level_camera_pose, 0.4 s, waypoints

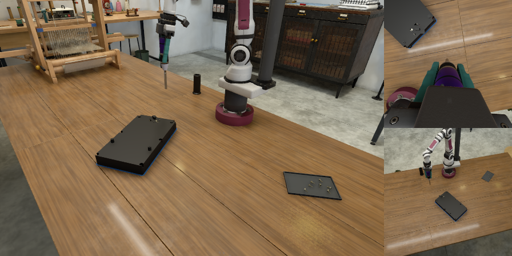R -121 286 1046, -18 98 -7, -42 -1 91, 34. Camera 538, 1 52 86, 100 -1 0
R470572512482598493458499591034

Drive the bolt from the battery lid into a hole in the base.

R465575489488598484420500559024
